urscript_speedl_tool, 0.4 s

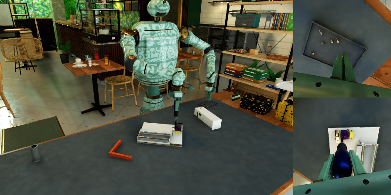R 184 567 1178, 0 100 -1, 3 -1 -100, 35. L 532 704 1625, 3 100 -2, 61 0 79, 2. Base. Camera 1505, 0 39 92, 100 0 0

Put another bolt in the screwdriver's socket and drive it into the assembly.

speedl(in_tool([0.001, 0.001, -0.007, 0.00, 0.00, 0.00]), a=5) # right
rq_move(199) # right
speedl(in_tool([0.006, -0.022, -0.003, 0.11, 0.05, 0.00]), a=5) # left
rq_move(243) # left
set_base([0.000, 0.000, 0.000])
